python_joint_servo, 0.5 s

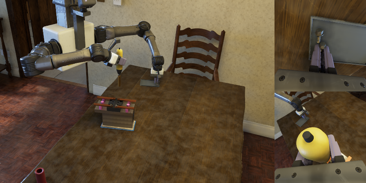R joints 107 45 -91 97 -42 46 -39, 559 -91 405, 15 87 -47, 98 -17 0, 35. L joints 95 73 -122 105 -97 64 -23, 437 452 16, -1 2 -100, -84 -55 0, 5. Torso joints 483. Base. Camera 1515 -1132 1046, -54 67 -51, 77 64 4
right.servo_j([1.870, 0.785, -1.590, 1.686, -0.734, 0.800, -0.685])
right.gripper.move(0.035)
left.servo_j([1.659, 1.266, -2.127, 1.832, -1.686, 1.123, -0.401])
left.gripper.move(0.005)
torso.move(0.483)
base.move(0.000, 0.000, 0.000)

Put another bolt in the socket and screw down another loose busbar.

right.servo_j([1.872, 0.785, -1.589, 1.684, -0.733, 0.803, -0.685])
right.gripper.move(0.020)
left.servo_j([1.707, 1.287, -2.080, 1.880, -1.635, 1.178, -0.416])
left.gripper.move(0.000)
